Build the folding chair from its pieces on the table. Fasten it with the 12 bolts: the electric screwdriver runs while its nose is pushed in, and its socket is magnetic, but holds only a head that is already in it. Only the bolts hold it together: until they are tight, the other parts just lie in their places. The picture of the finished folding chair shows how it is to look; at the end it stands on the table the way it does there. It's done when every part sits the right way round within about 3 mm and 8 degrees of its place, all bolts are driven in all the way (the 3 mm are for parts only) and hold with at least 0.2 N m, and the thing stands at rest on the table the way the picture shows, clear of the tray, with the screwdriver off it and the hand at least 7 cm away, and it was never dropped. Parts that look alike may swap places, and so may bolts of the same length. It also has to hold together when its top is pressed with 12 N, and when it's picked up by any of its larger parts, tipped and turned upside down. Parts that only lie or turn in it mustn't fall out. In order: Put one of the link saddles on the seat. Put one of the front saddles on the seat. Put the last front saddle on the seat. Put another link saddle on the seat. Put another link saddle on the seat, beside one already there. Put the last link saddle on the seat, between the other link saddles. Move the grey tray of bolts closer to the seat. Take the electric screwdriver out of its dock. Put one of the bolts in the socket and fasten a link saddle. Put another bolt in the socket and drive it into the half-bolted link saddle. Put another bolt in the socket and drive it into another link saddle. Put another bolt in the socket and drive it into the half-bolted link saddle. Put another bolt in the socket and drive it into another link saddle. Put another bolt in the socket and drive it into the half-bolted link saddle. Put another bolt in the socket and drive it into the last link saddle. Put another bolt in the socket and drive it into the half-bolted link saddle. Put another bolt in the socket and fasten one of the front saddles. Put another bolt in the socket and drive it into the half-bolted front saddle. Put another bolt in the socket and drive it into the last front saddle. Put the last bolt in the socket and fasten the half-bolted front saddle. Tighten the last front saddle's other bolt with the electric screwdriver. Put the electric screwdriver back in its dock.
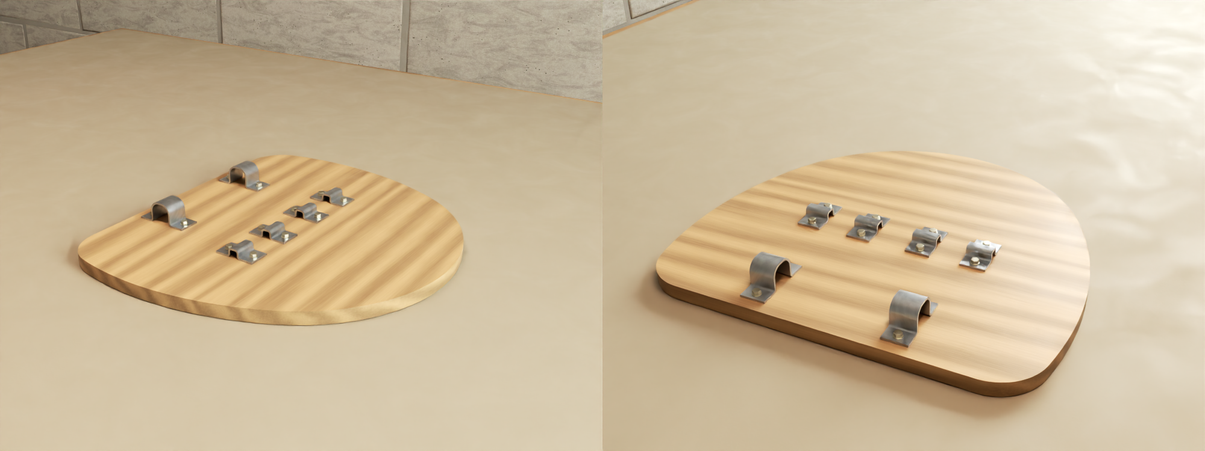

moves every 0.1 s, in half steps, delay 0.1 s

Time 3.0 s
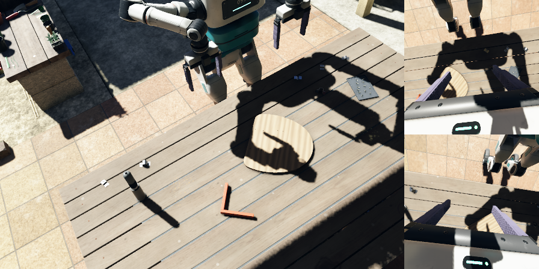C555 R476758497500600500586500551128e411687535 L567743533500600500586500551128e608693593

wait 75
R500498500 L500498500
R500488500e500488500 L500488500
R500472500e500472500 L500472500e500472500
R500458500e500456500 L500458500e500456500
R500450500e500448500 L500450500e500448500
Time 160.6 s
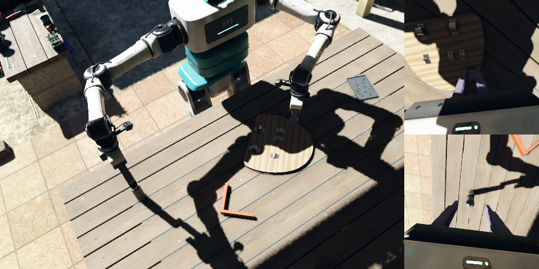C555 R400763398500600500551500414081e381711469 L567804472500600501528499596019e605729539

L436502416498502500500
L440500413
L448518426496502499500
L460542444496502499500
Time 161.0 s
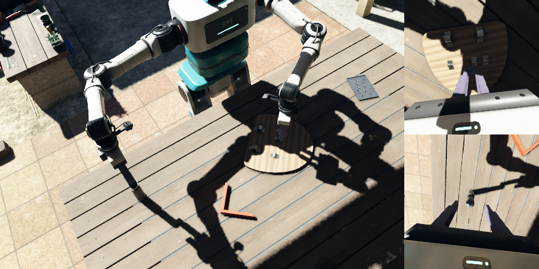C555 R400763398500600500551500414081e381711469 L553804454499600501529499596019e588729522

L478552467
L494548487
L504532497
hold
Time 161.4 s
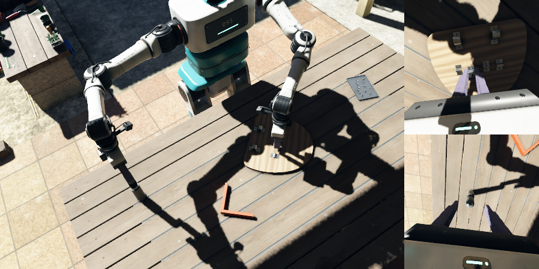C555 R400763398500600500551500414081e381711469 L548814448500600500530500595019e577733516

hold
hold
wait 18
L498502498
L498506498
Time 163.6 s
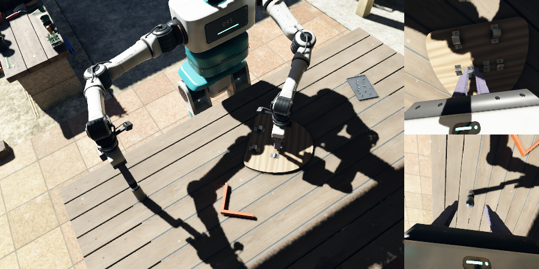C555 R400763398500600500551500414081e381711469 L549815448500600500530500595019e577734517

L498508500
L498508500
L496510501
L494510503
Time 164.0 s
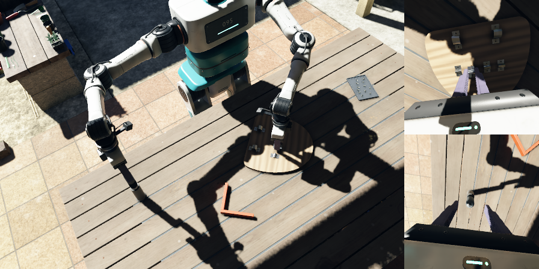C555 R400763398500600500551500414081e381711469 L548816448500600500530500595019e577735516

L494508503
L498508500
L498508500
L498506502
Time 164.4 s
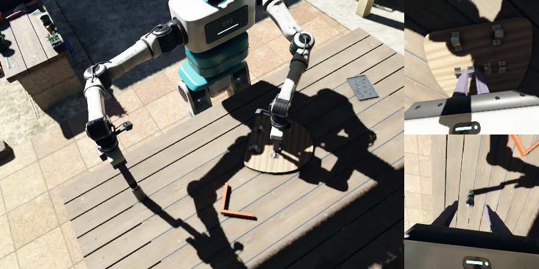C555 R400763398500600500551500414081e381711469 L547818448500600500530501595019e576736516

L500504502
L502504500
L502504500
L500504500
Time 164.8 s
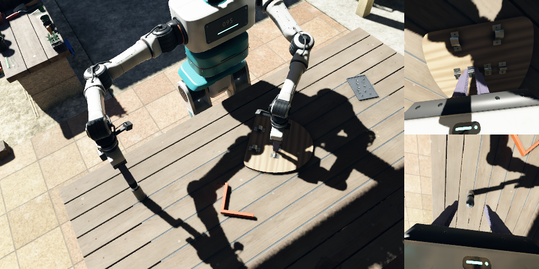C555 R400763398500600500551500414081e381711469 L547819448500600500530500595019e576736517

L500506500
L502508500
L500500500
hold
hold
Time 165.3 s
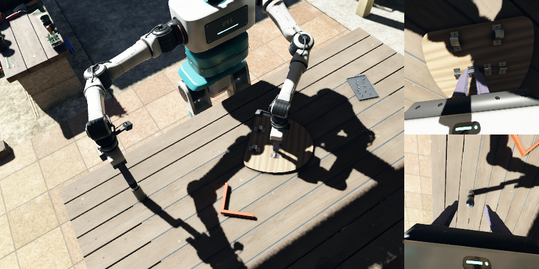C555 R400763398500600500551500414081e381711469 L547819448500600500530500595019e576736516

hold
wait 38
L500500500502500500515
L500500500502500500508
L500494500
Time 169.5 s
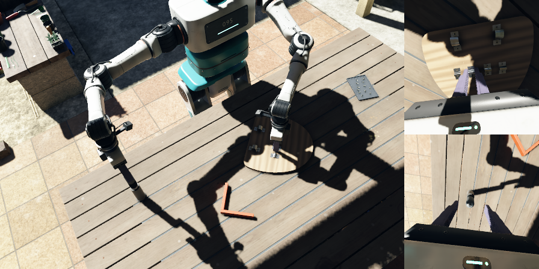C555 R400763398500600500551500414081e381711469 L547819448500600500530500595019e576736516

L502474502
L507450503500498500496
L514430508500494500500
L527426518500486500511
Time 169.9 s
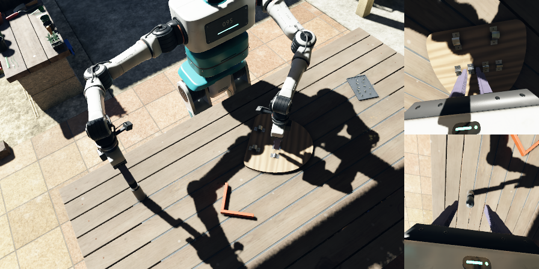C555 R400763398500600500551500414081e381711469 L548812449500600500529500596028e578734516

L553450535500472500500
L578478551500462500508
L588492560502456502500
L586494560502454502508
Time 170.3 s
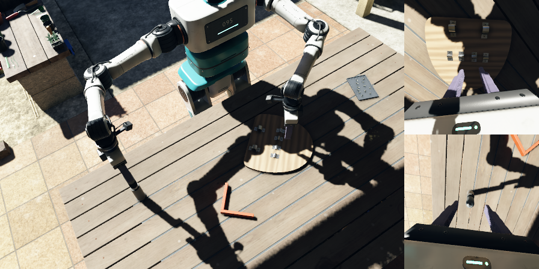C555 R400763398500600500551500414081e381711469 L562802457500600499507501600046e591728524

L583496557502454500500
L584498552502456500508
L586502552500456500500
L589504554500456500508
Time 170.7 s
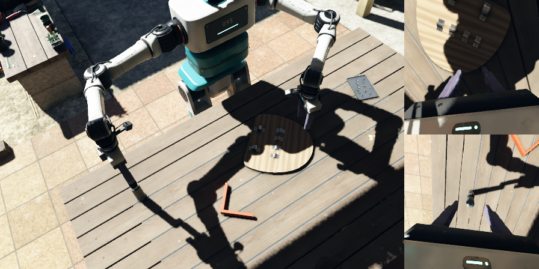C555 R400763398500600500551500414081e381711469 L580802469500600500472500596062e604728538

L591502555502456500500
L591500555502454500508
L587500558500454500500
L585500558500456500508
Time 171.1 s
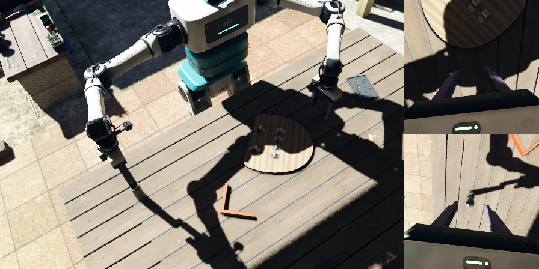C555 R400763398500600500551500414081e381711469 L600802481500600500441500581078e613727553

L587500558502456500500
L587500558502456500508
L587500558500456500500
L587500556500456500509
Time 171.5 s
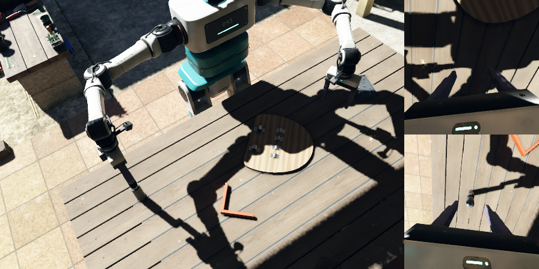C555 R400763398500600500551500414081e381711469 L619802494500600500418500557094e617726567

L587500558500454500500
L586502560500454500508
L586500562500456500500
L586496562502456498508
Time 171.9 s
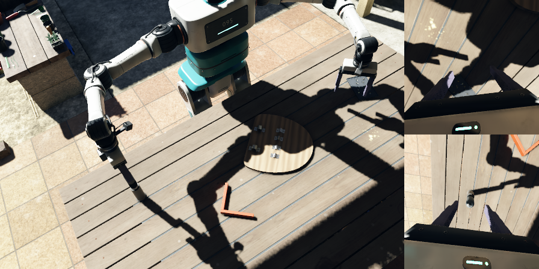C555 R400763398500600500551500414081e381711469 L638802506499600500403499525111e619725577

L588496560502456498500
L585502554500458500505
L573522544500462500500
L557540533500472498500
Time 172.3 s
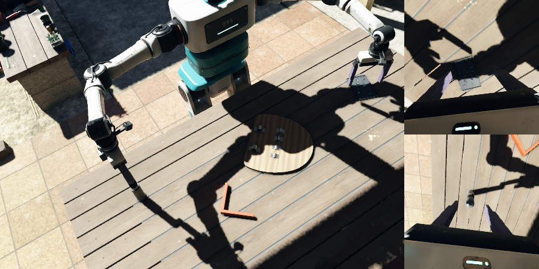C555 R400763398500600500551500414081e381711469 L657802519499600500400499493124e619725583

L529548517502486498500
L509542505
L500524498500500498500
hold
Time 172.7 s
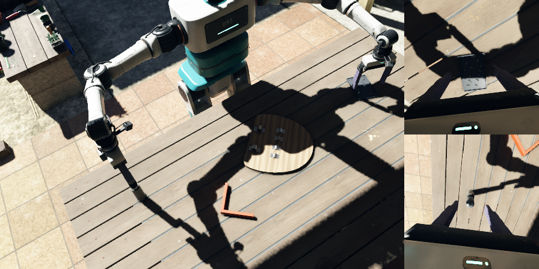C555 R400763398500600500551500414081e381711469 L662811522499600500401499483124e618728580

L500500500
hold
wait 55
L499504504
L497512517
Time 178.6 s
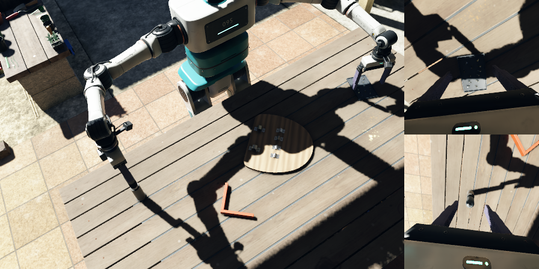C555 R400763398500600500551500414081e381711469 L662812522500600500401500483124e618728581

L495522527
L494532534
L493536528500502500500
L497532517
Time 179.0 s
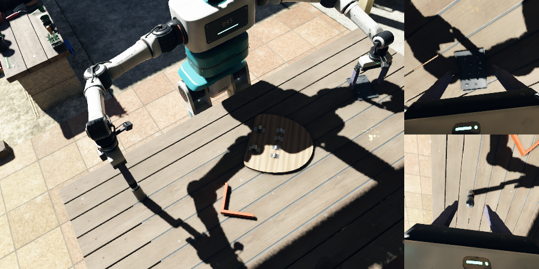C555 R400763398500600500551500414081e381711469 L661816527500600500401500483124e618729585

L498524502
L500514498
hold
hold
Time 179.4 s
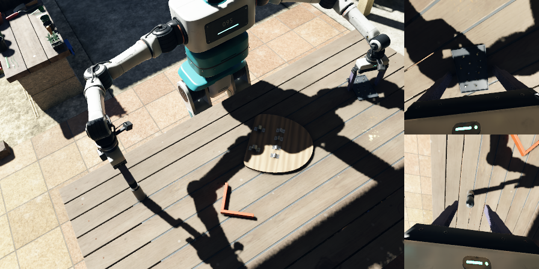C555 R400763398500600500551500414081e381711469 L661822529500600500401500484124e618731586

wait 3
L500500500
L500502500
L500504500
L500506500
L500506500
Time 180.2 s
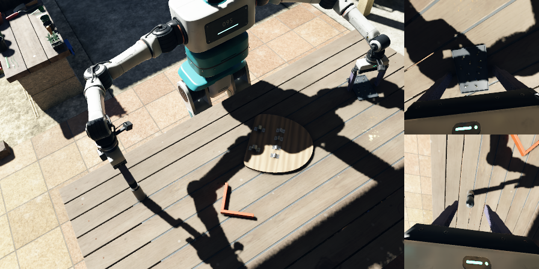C555 R400763398500600500551500414081e381711469 L661822529500600500401500484124e618731586

L498506500
L498504500
L500504500
L500506500
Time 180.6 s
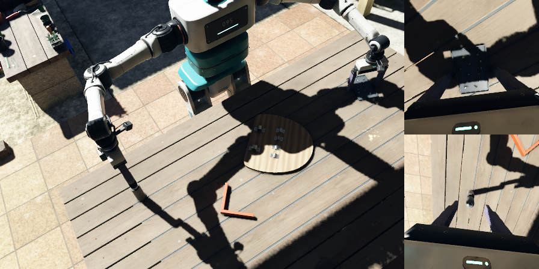C555 R400763398500600500551500414081e381711469 L661823529500600500401500484124e618731585

L500508500
L500510500
L500502500
hold
hold
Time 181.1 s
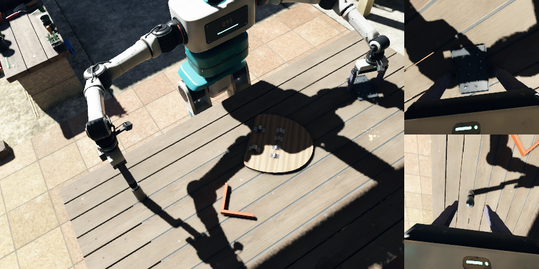C555 R400763398500600500551500414081e381711469 L661823529500600500401500484124e618732585

hold
hold
hold
L500502500500500500476
L500500500
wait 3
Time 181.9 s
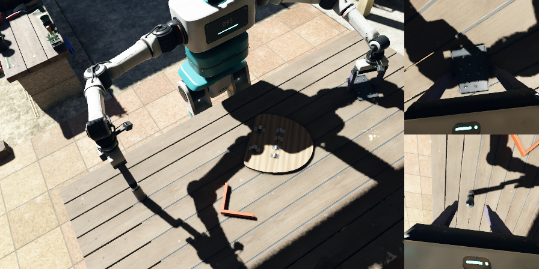C555 R400763398500600500551500414081e381711469 L661823528500600500401500484119e618731585

hold
L500500500500500500484
hold
hold
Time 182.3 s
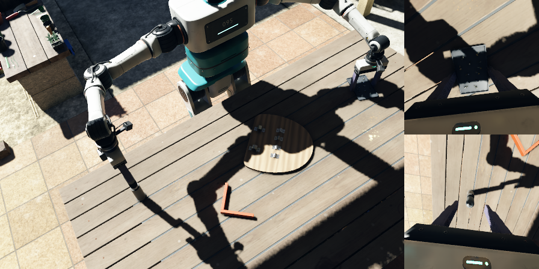C555 R400763398500600500551500414081e381711469 L661823529500600500401500484096e618731585

hold
hold
hold
hold
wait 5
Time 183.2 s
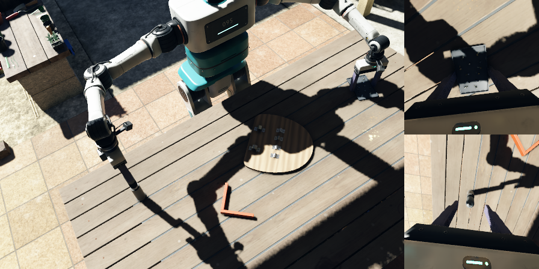C555 R400763398500600500551500414081e381711469 L661823528500600500401500484096e618731585

L502494502
L501476504
L496450503500498500500
L483420493498494500500
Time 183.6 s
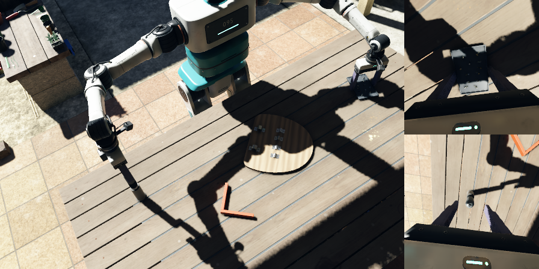C555 R400763398500600500551500414081e381711469 L661821530500600501401500484096e618731586

L459420487498492500500
L432452485500486500500
L412486485500482500500
L405498482500480500500
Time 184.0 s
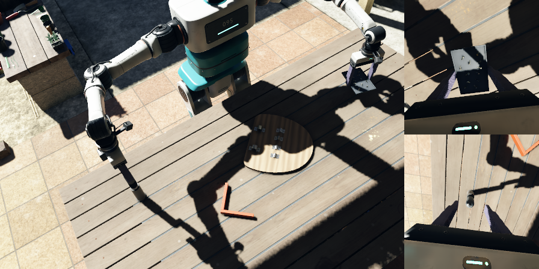C555 R400763398500600500551500414081e381711469 L650809527500600500403500475096e618726593

L405498480500480502500
L401498481500480502500
L404498484498480502500
L406496486498482502500
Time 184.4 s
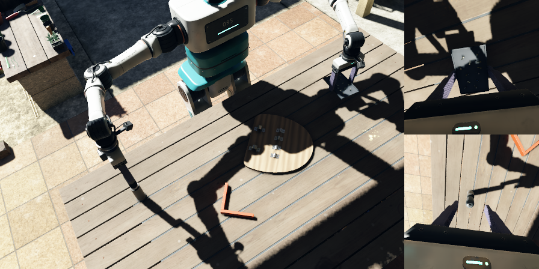C555 R400763398500600500551500414081e381711469 L629810523501600500408501460096e618726596

L417498488500484502500
L434508491500486500500
L457518495500490500500
L477530498
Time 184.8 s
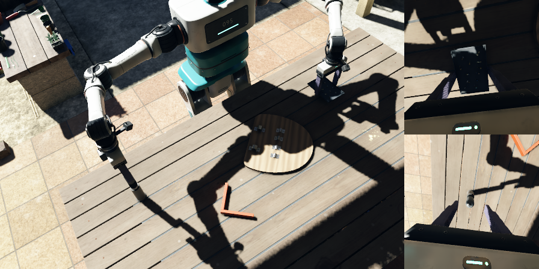C555 R400763398500600500551500414081e381711469 L613812521501600500414500450096e618727595

L490536500
L496534503e501506492
L496526503
L498510498
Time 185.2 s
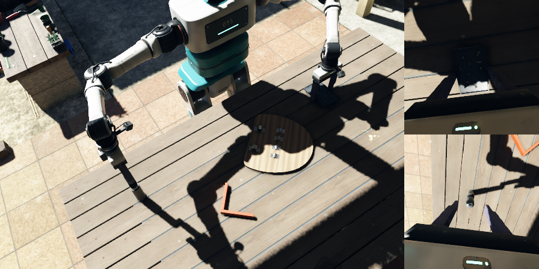C555 R400763398500600500551500414081e381712469 L611821521500600500414500449096e617730593

L498498500
hold
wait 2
L500494502
L502494502
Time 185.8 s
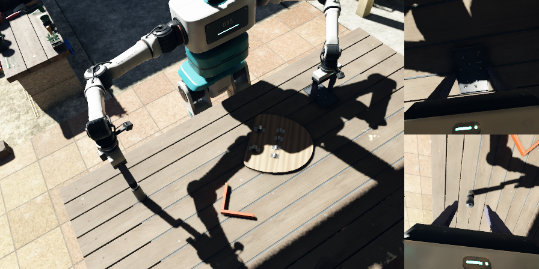C555 R400763398500600500551500414081e381712469 L610822521500600500414500449096e617731593

L502496502
hold
L500498500
L498498500
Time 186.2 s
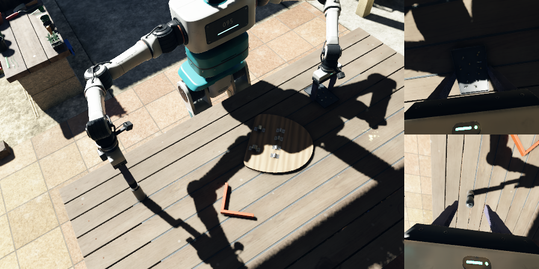C555 R400763398500600500551500414081e381712469 L611822522500600500414500449096e617731593

L498498500
L500498500
L500498500
L500500500
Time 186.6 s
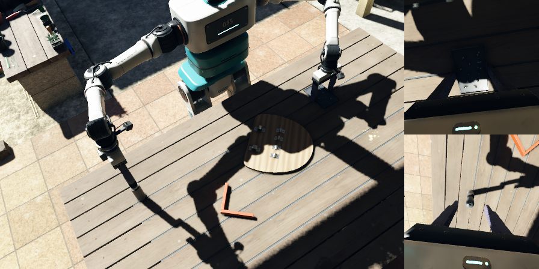C555 R400763398500600500551500414081e381712469 L611823522500600500414500449096e617731593

L500502500
L500494500
hold
hold
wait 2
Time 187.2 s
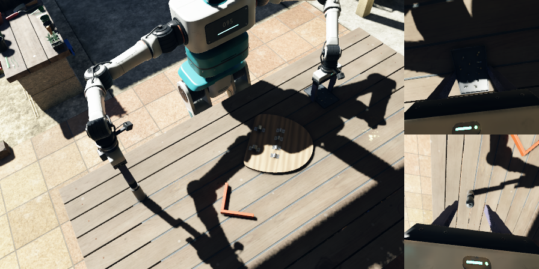C555 R400763398500600500551500414081e381712469 L611823522500600500414500449096e617731593

hold
hold
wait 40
L500500500500500500514
L500500500500500500512
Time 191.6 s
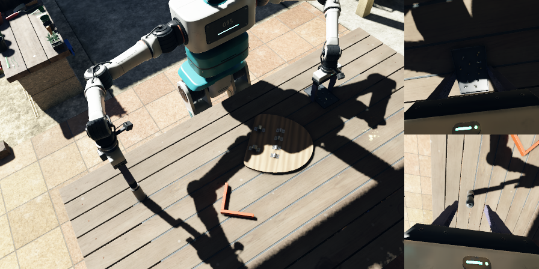C555 R400763398500600500551500414081e381712469 L611823522500600500414500449096e617731593

hold
hold
hold
hold
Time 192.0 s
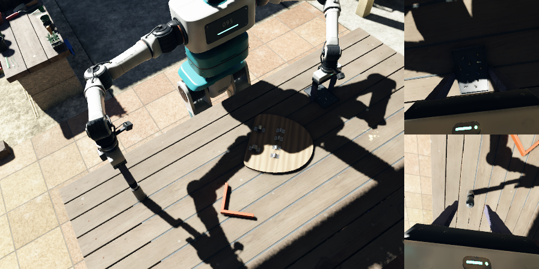C555 R400763398500600500551500414081e381712469 L611823521500600500414500449110e617731592

L500492502
L500472502
L501450496500500500493
L502436489
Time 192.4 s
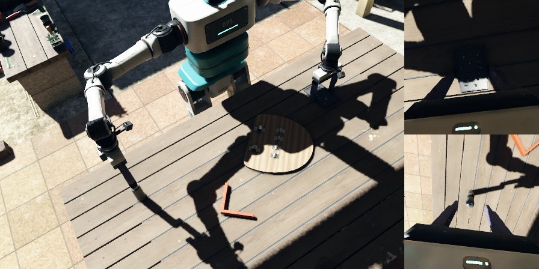C555 R400763398500600500551500414081e381712469 L611820521500600500414500449108e618730593

L509438480500500500484
L519460470
L521488468
L511514482
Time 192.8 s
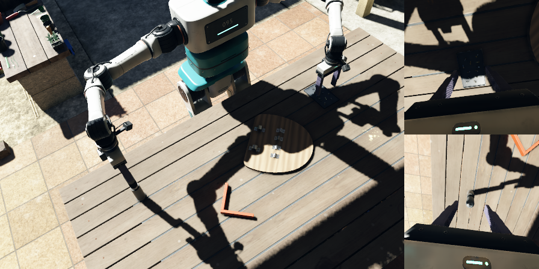C555 R400763398500600500551500414081e381712469 L613808517500600499414500449085e618727592

L504522497
L500514502
hold
hold
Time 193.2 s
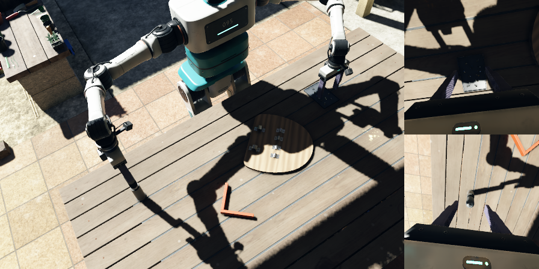C555 R400763398500600500551500414081e381712469 L615811515500600500414500449085e618729589

hold
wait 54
R500500500500500500481 L500500500500500500490
R498514500 L501502506500514502500
R494536503500500500475 L502504514500532502470
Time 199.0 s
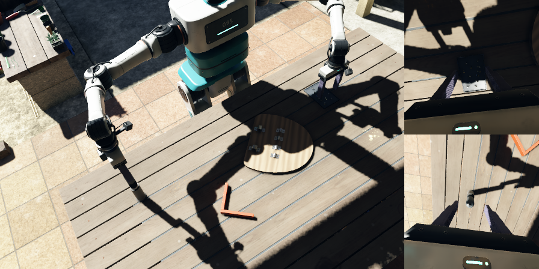C555 R400763398500600500551500414079e381712469 L615811515500600500413500450085e618729589

R492548503 L503508520502554500500
R496548501500500500496 L502512524502574500460
R500548500 L501512528502584502477
R504548501500500500497 L502512532502586500477
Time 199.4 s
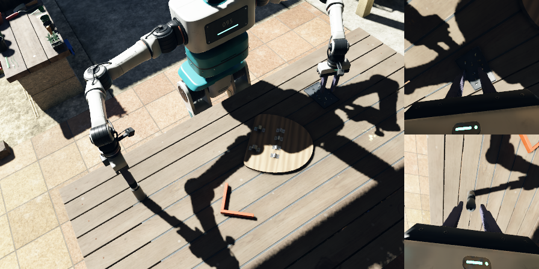C555 R399773398500600500551500414052e380713470 L615813520500600501400500493035e618728592

R502544502 L503510530502584500500
R500538502 L503510526502580500493
R500526500 L503510520502566500500e500490510
R500510500500500498460 L500508514502548500500
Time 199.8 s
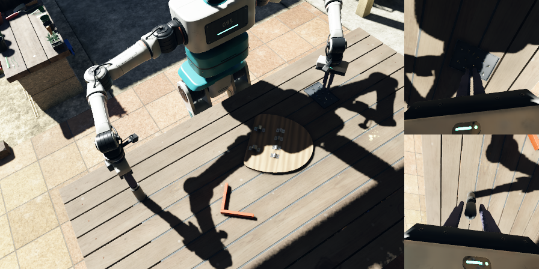C555 R399783399500600501551501414049e379715471 L616816526501600502415500552008e617727596

R500500500500500500460 L501502508500526500500
R502500498498500500490 L501502504500510500500
R502500498498500500490
R502498498498500498490
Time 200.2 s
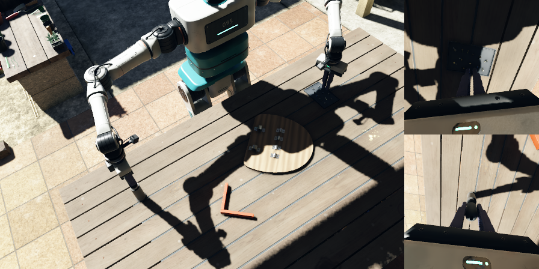C555 R399783399500600501551501414032e379715471 L616816528502600502425500566008e617726598

hold
hold
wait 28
L500504498500502500500
L497514494500512500500
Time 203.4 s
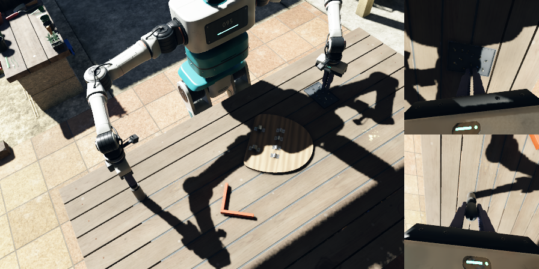C555 R399783399500600501550500414032e379715471 L616816527502600502425500566008e617726598

L495522495500516500500
L497522496500510500500
L500516498500504500500
L500506498500502500500
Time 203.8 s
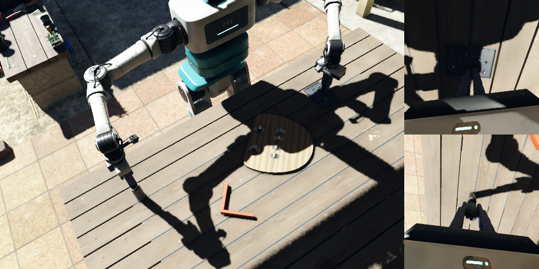C555 R399783399500600501550501414032e379715471 L615820527502600502430500572008e618728596

hold
L500500500
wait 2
L502500500
hold
L502502500
